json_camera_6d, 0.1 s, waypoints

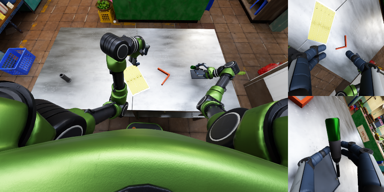R 454 -237 861, -50 -51 70, 26 -86 -44, 23, tips 0 -22 145, 12 19 146, -12 19 146. L -16 -214 563, 15 1 99, 71 -69 -10, 50, tips 0 34 145, 12 -33 146, -12 -33 146. Base. Camera 1577, 0 -36 -93
{"right": {"position": [0.454, -0.237, 0.861], "rotation": [-0.827, 0.034, -0.562, 0.264, -0.858, -0.441], "gripper": 0.023, "thumb": [0.000, -0.022, 0.145], "index": [0.012, 0.019, 0.146], "middle": [-0.012, 0.019, 0.146]}, "left": {"position": [-0.016, -0.214, 0.563], "rotation": [-0.684, -0.721, 0.111, 0.714, -0.693, -0.100], "gripper": 0.050, "thumb": [0.000, 0.034, 0.145], "index": [0.012, -0.033, 0.146], "middle": [-0.012, -0.033, 0.146]}, "base": [0.000, 0.000, 0.000]}

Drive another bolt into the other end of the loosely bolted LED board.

{"right": {"position": [0.449, -0.225, 0.870], "rotation": [-0.848, 0.106, -0.519, 0.155, -0.888, -0.433], "gripper": 0.008, "thumb": [0.000, 0.000, 0.136], "index": [0.012, 0.001, 0.139], "middle": [-0.012, 0.003, 0.140]}, "left": {"position": [-0.017, -0.215, 0.563], "rotation": [-0.684, -0.721, 0.112, 0.714, -0.693, -0.101], "gripper": 0.050, "thumb": [0.000, 0.034, 0.145], "index": [0.012, -0.033, 0.146], "middle": [-0.012, -0.032, 0.147]}, "base": [0.000, 0.000, 0.000]}
